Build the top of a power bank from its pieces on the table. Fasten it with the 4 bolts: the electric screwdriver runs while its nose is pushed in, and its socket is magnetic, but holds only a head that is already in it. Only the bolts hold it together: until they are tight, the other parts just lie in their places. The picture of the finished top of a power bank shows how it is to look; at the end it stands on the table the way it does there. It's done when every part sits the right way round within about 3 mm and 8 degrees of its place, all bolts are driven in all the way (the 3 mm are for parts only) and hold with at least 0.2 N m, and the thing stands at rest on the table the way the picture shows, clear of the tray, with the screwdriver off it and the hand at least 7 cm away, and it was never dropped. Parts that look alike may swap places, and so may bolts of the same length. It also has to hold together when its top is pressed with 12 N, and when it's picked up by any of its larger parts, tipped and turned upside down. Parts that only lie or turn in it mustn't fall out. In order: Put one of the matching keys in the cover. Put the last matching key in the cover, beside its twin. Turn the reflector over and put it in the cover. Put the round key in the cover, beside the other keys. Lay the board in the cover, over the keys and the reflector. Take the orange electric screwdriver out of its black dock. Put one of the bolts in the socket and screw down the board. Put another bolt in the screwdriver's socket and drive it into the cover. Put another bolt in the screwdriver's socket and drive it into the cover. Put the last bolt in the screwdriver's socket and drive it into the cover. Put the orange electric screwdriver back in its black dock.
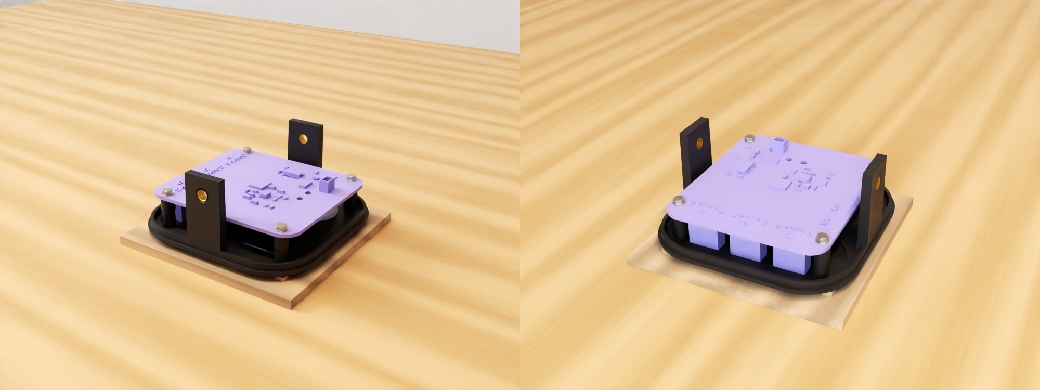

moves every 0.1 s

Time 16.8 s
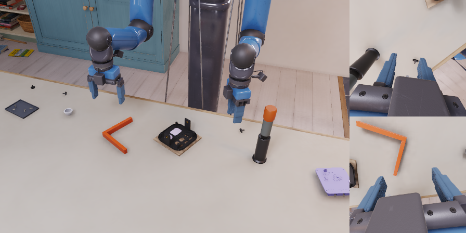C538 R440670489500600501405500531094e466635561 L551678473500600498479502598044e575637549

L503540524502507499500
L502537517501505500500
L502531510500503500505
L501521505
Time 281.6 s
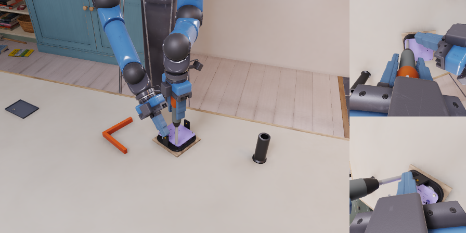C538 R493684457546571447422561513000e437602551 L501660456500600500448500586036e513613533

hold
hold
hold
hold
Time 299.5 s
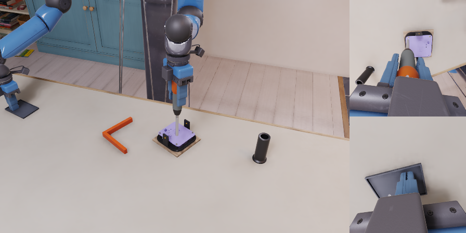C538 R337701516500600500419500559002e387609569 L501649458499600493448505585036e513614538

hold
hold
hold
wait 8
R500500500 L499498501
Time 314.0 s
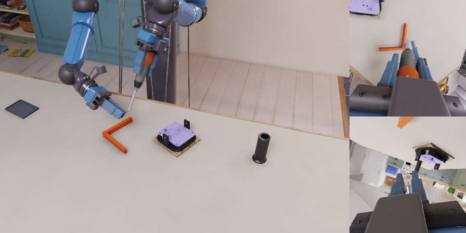C538 R456671469579544457517551584021e413613567 L473637481466587464438451439036e519619570

R517503513483485516500 L519500506509481502500
R527508513476479521493 L526506506513472502500
R532509512472476523500 L529510506515466502500
R533510511471474524496 L530512507515463501500
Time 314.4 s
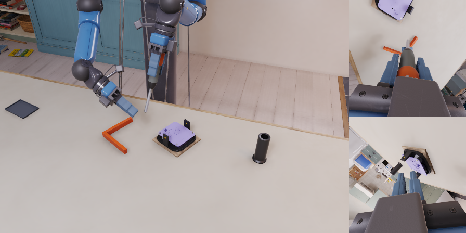C538 R468675474576554464473576558012e416614570 L485641484478593470474465410036e519619571

R533510509471473523500 L530512509514462501500
R532508506471473522500 L529511510513462500500
R531507505471473522497 L527510510513462500500
R530506504470472522500 L524510508512464499500
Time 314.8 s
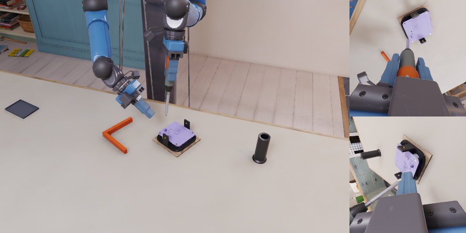C538 R482679477569565468432574503000e422613569 L497646488492598481529484406036e519619572

R530504502470472521500 L519511504510472498500
R529504500472473520500 L512513500510481497500
R526506499476476517500 L505514495509490497500
R520509499481481513500 L500514492508496498500
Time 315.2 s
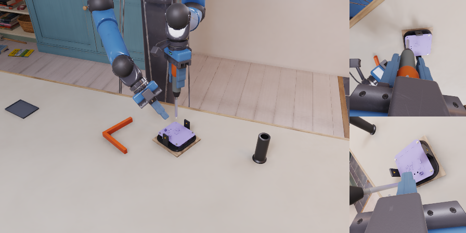C538 R494682477563570467425544450000e428612566 L502653487499600494551495414036e517619566

R511515500489489508500 L499511494506499499500
R505517500495495503500 L499506496504500500500
R502514501
R500508501
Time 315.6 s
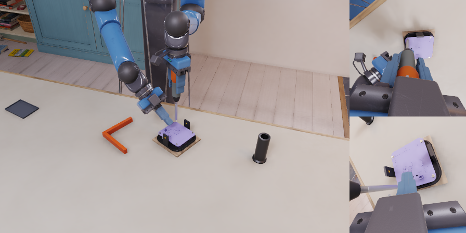C538 R496688477562571466427536441000e431609562 L501656485500600500552500414036e516619561

R500504501
hold
hold
hold
hold
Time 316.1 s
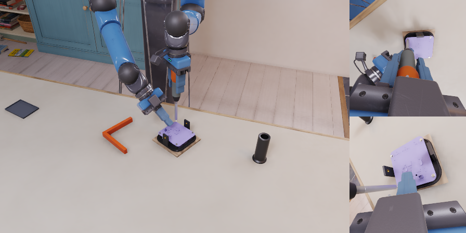C538 R496689477562571466427536442000e431609561 L501656485500600499552500414036e516619561

hold
hold
hold
hold
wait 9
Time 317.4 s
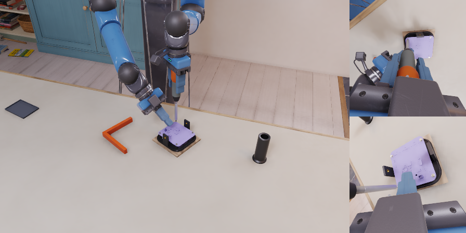C538 R496689477562571466427536442000e431609561 L501656485500600499552500414036e516619561

hold
hold
hold
hold
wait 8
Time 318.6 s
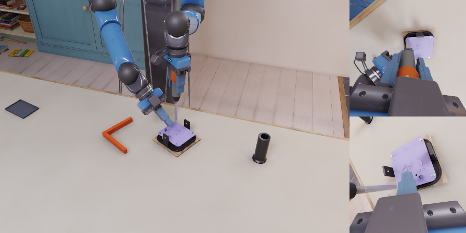C538 R496689477562571466427536442000e431609561 L501656485500600499552500414036e516619561

hold
hold
hold
hold
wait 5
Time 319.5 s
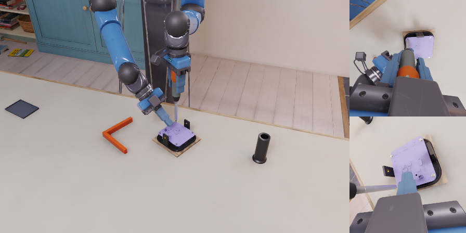C538 R496689477562571466427536442000e431609561 L501656485500600499552500414036e516619561

hold
hold
hold
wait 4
L500499500
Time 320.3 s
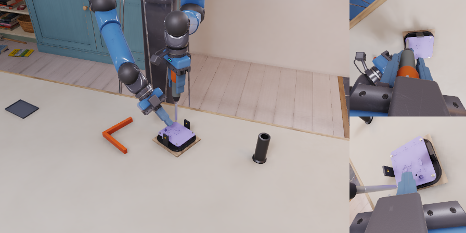C538 R496689477562571466427536442000e431609561 L501656485500600499552500414036e516619561

R499501499 L500501500
R499503499 L500502500
R499504499 L500503501
R500505500 L500503501
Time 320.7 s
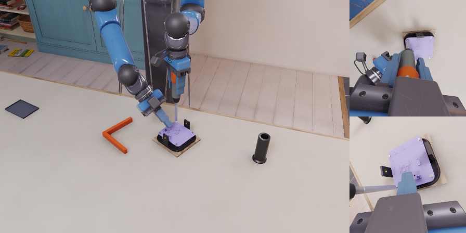C538 R496690476562571466427536442000e432608560 L501657485500600499552500414036e516619561

L500502500
L500501500
L500501500
L500501500
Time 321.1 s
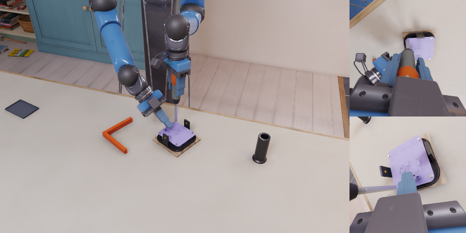C538 R496690476562571466427536442000e432608559 L501658485500600499552500414036e516619562

hold
hold
hold
hold
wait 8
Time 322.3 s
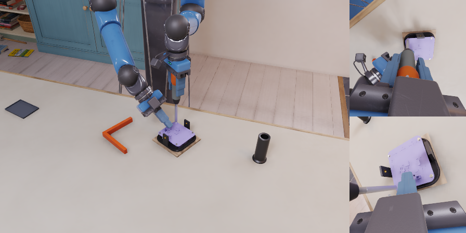C538 R496690476562571466427536442000e432608559 L501658485500600499552500414036e516619562

L500501500
L500503500
L500505500
L500507500
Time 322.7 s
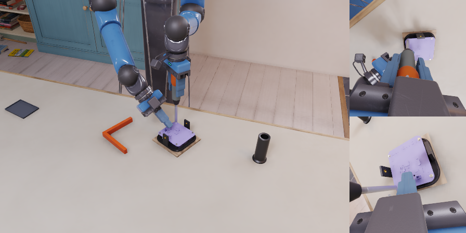C538 R496690476562571466427536441000e432608559 L501659485500600500552500414036e516619562

hold
R500501500
L500505500
L500506500
